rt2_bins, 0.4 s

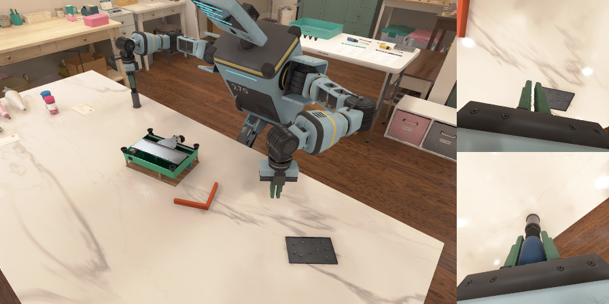R 350 -601 136, 1 0 -100, -50 -87 0, 34. L 540 441 137, 0 0 -100, -64 77 0, 7. Base. Camera 1162 777 827, -60 -52 -60, -65 76 1

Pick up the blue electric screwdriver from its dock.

0 128 130 185 127 129 130 255 128 128 128 128 128 128 235 128 128 128
